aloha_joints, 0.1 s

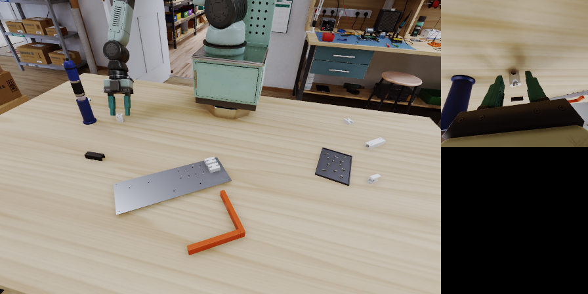R joints 105 67 36 115 -7 12 -97, 216 -386 792, 50 16 -85, -30 95 1, 45. Camera 897 161 1247, -77 -16 -61, -23 97 3
[1.830, 1.171, 0.620, 2.004, -0.123, 0.204, -1.697, 0.47]

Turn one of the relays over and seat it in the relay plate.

[1.824, 1.195, 0.610, 1.993, -0.130, 0.190, -1.702, 0.47]
